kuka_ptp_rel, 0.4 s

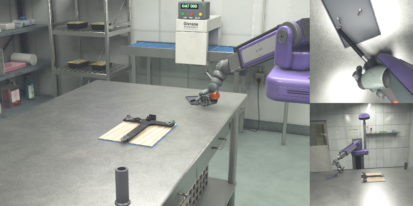R joints 42 66 81 37 -76 67, 531 -217 34, 51 81 -28, -14 -25 -96, 0, tips 36 65 102, 19 31 74, 5 29 74, -8 26 70, -21 27 70. Torso joints 684. Base. Camera -70 1789 652, 37 -89 -28, -92 -38 -1

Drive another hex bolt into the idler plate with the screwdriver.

PTP_REL {A1 -0.81, A2 0.27, A3 5.0, A4 0.40, A5 2.46, A6 4.05}
SET_middle({middle_x 1.1, middle_y 0.0, middle_z -0.9})
SET_little({little_x -0.2, little_y -0.1, little_z 1.0})
